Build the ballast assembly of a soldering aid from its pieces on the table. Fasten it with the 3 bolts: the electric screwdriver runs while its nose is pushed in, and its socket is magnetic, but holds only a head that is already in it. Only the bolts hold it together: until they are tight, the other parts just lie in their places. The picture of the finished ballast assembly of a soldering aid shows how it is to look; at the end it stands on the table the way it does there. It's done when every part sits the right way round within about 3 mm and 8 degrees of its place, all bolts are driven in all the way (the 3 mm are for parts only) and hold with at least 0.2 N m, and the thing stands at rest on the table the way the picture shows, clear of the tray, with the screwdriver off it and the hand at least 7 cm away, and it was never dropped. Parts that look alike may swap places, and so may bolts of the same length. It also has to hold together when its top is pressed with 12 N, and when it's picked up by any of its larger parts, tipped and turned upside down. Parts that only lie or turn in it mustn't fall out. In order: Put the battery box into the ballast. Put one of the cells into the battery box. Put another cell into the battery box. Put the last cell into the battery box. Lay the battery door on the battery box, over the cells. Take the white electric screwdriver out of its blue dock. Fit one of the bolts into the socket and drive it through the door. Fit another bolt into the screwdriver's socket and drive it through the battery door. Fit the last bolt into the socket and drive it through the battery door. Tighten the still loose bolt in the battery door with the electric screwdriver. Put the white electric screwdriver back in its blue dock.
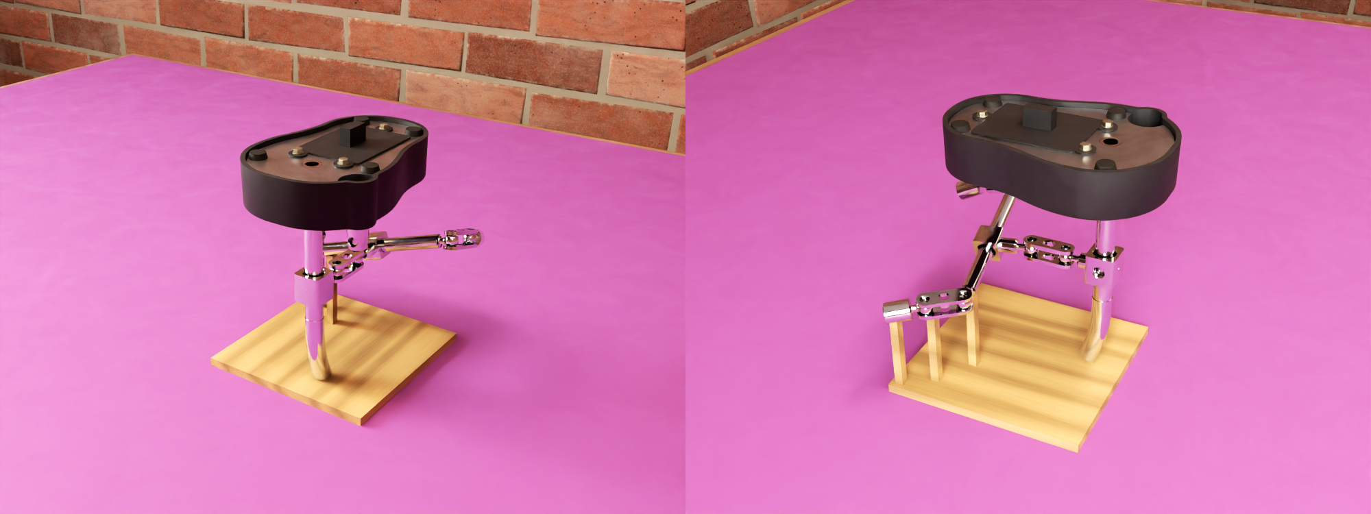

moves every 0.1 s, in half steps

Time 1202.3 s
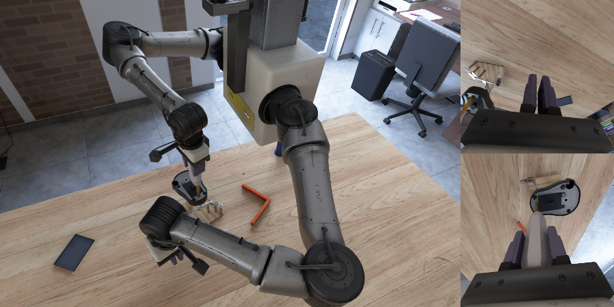C547 R475658379501600501438500578034e422594440 L466674320500600500423500437007e543627292

hold
hold
hold
hold
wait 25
R499500502 L491506504
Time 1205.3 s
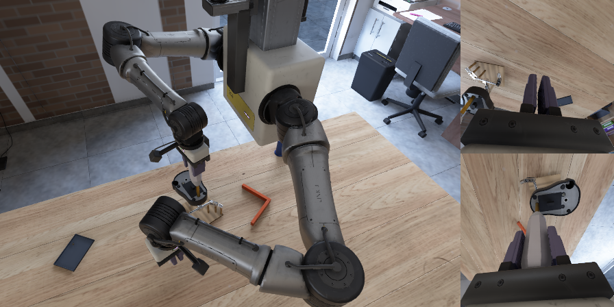C547 R475658379501600501438500578034e422594440 L466674320500600500423500437007e543627292

R501486503 L474516515
R500472504 L450530530501500503500
R497462505 L429540539502500505500
R492454507 L418546542
R485450510 L418552542503502504500
